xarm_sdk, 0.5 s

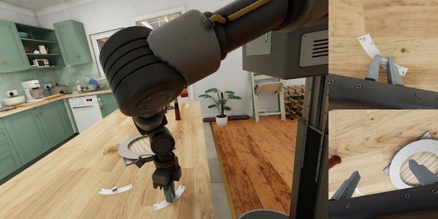R 510 -334 205, 0 0 -100, 0 100 0, 110. L 456 187 14, 0 0 -100, -22 -97 0, 17. Base. Camera 336 606 440, 21 -94 -28, -97 -18 -15
right.set_servo_cartesian([510.0, -334.1, 204.6, -179.9, 0.1, 179.8])
right.set_gripper_position(850)
left.set_servo_cartesian([456.4, 187.0, 14.1, -179.9, 0.0, -12.9])
left.set_gripper_position(130)
base.move(0.0, 0.0, 0.0)

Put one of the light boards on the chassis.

left.set_servo_cartesian([458.2, 188.1, 38.5, -179.9, 0.0, -12.4])
left.set_gripper_position(2)
